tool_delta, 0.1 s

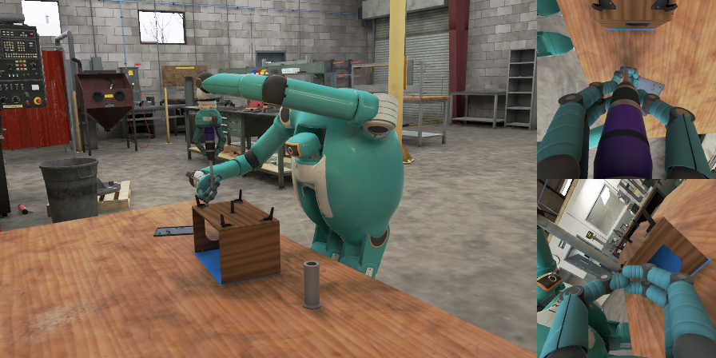R -204 381 1671, 37 0 -93, -58 78 -23, 0, tips 0 -5 128, 12 4 130, -12 3 130. L -210 241 1674, -1 100 3, -93 1 -35, 21, tips 0 19 144, 12 -20 146, -12 -18 146. Base. Camera 1319, -1 20 98, 100 3 0

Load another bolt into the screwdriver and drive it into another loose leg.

R500500500t500502498i500498499m500497498 L499499499501500527485t500471485i500525489m500522490 B500500500
